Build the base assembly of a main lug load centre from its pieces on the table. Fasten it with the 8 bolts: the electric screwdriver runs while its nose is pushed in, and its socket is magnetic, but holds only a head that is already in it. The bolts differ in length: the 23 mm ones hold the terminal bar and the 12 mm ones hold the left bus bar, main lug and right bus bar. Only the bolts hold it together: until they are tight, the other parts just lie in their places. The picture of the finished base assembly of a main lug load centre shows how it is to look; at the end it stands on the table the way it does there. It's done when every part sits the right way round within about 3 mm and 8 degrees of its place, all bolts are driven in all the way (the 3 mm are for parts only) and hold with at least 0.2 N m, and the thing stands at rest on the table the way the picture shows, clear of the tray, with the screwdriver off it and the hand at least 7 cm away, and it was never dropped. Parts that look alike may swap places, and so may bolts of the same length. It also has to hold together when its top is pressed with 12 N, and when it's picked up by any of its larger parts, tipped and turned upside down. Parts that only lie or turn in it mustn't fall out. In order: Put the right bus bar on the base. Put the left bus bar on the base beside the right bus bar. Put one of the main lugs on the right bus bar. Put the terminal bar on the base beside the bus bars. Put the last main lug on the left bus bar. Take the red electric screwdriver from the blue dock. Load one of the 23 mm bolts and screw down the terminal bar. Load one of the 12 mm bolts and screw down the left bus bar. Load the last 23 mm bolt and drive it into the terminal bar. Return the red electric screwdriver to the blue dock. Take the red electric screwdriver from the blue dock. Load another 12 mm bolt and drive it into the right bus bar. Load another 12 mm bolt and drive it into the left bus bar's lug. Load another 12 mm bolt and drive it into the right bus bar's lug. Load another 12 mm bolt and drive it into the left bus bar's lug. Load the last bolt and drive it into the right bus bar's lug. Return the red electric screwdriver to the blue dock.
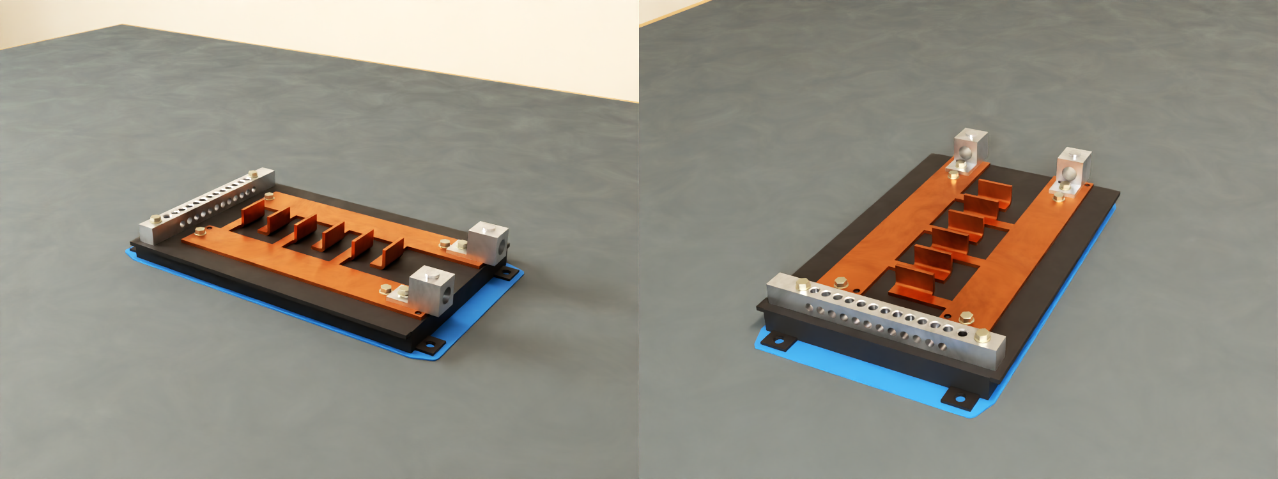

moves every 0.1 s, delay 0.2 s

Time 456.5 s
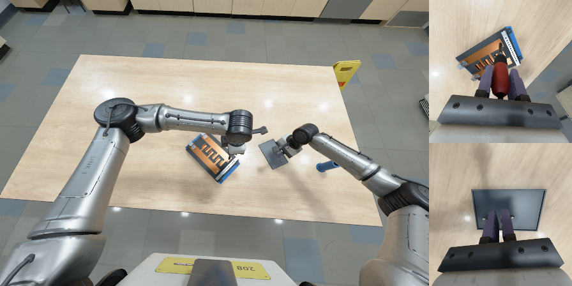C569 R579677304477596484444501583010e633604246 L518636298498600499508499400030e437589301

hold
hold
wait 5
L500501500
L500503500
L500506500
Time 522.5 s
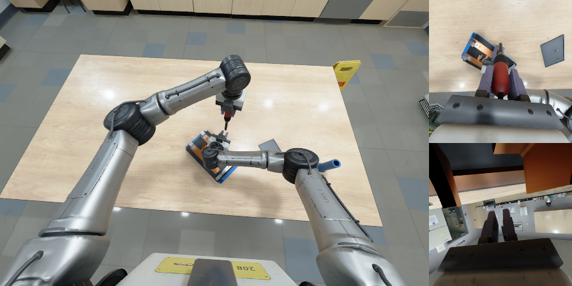C569 R512667327538545581410498543013e574621275 L514620330499600497595500468029e441590298

R529502488502517529500 L497500500500505500500
R534502490502520532500 L492502499500511500500
R535503491501522532500 L487502498500517500500
R535503491501524532500 L482503497500523500500
R534503491501525531500 L479503495500529500500
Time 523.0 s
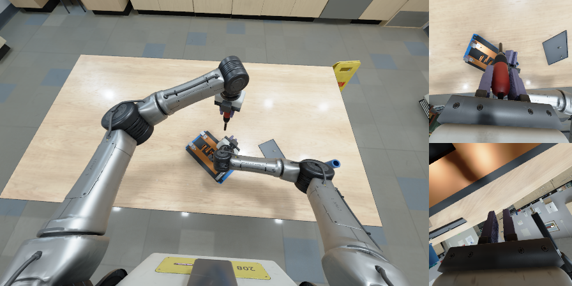C569 R524667321535558573433460563013e589627265 L512621330499600497592499460029e439590299

R535503490500526529500 L477504495500532501500
R534503489499527528500 L476504495500532501500
R534503489499529527500e525504471 L476503495500532500500
R535503489499530526500 L476503495500532500500
R535503490498531525500 L477505495500530500500
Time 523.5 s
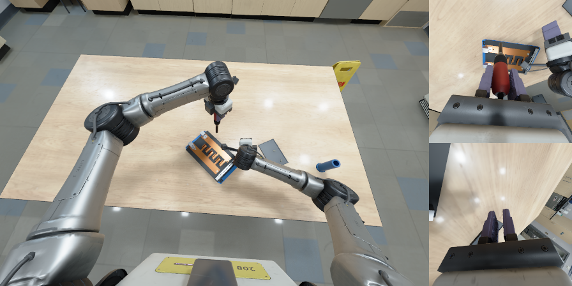C569 R544668316528576559498439579013e605631248 L501623328498600498560500420029e427590298

R535503490497531524500 L481509496499526500500
R534504490496532523500 L486513497499520501500
R535503490496533521500 L492514498500513501500
R535502490495534519500 L496513498500506500500e494503498
R535502489494534518500 L498511499500502500500
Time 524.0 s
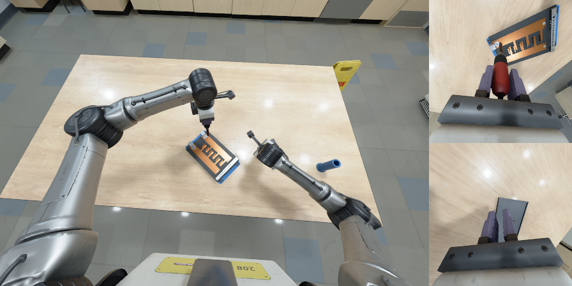C569 R564673311518589541566458562013e616635234 L491630327497600499514500401029e416593296

R534502489494534517500 L499506500
R533503490494535515500
R529505492493532513500 L501500500
R522506494494526510500e503499490
R515506495496518506500
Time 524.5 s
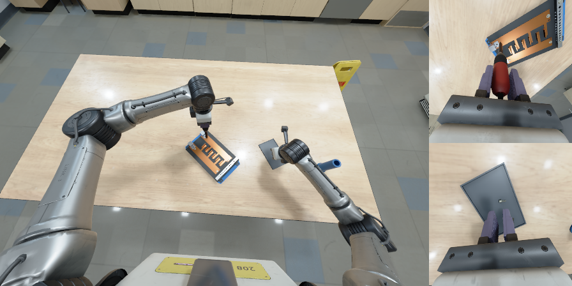C569 R581674305508596525598487516013e621634223 L490634327497600499508500400029e415594296

R509505497497510503500
R504505498498505501500
hold
hold
hold
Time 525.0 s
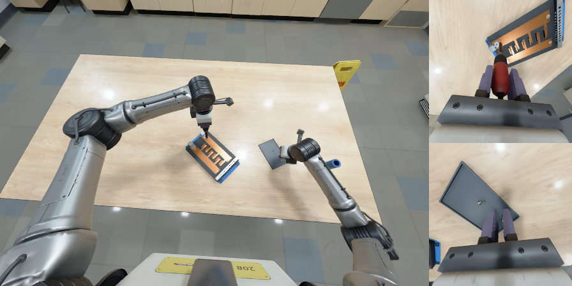C569 R591678302502599515598501480013e621635220 L490635327497600499508500400029e415594296

hold
hold
hold
hold
hold
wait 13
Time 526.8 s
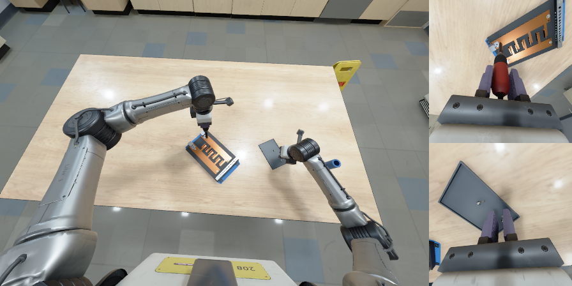C569 R591678302503599515598501479013e621635220 L490635327497600500508500400029e415594296

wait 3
L500500501
L500501501
L501503500
L501504500
R501500500 L501504500
L500503500
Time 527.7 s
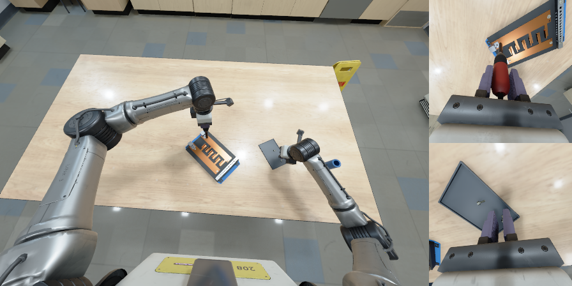C569 R590678302503599515598501479013e621635219 L490636327497600500508500400029e415594296

L500503500
R500500500
hold
hold
hold
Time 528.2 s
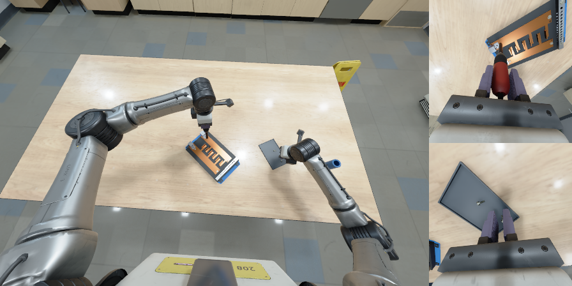C569 R591678302503599515598501479013e621635219 L491637327497600499508500400029e416595295

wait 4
L499501500
L499500500
L499499500
L499498500
hold
hold
L500500501
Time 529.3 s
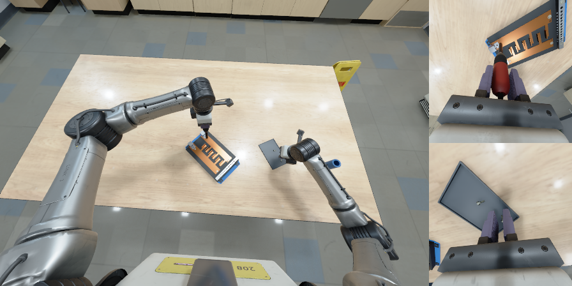C569 R591678302503599515598501479013e621635219 L490636327497600499508500400029e415595295

L499502501
L499502500
L500502500
hold
hold
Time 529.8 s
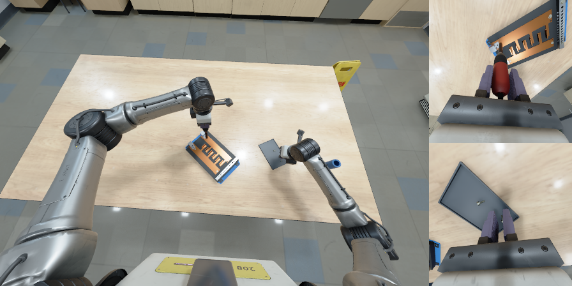C569 R591678302503599515598501479013e621635219 L490637327497600499508500400029e415595295

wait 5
L500501499
L500500498
L500498498
hold
hold
